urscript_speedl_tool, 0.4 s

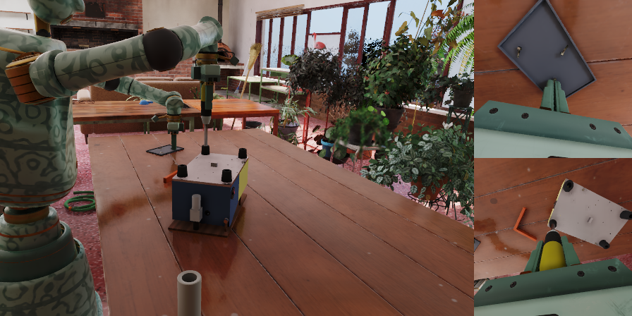R -88 167 1103, 0 100 0, 40 0 -92, 33. L -273 444 1599, -1 100 0, -8 0 100, 2. Base. Camera 459, 1 29 96, 100 -4 0

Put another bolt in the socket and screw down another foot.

speedl(in_tool([-0.002, -0.007, 0.001, 0.00, 0.00, 0.00]), a=5) # right
rq_move(203) # right
speedl(in_tool([0.000, 0.000, 0.000, 0.00, 0.00, 0.00]), a=5) # left
rq_move(255) # left
set_base([0.000, 0.000, 0.000])
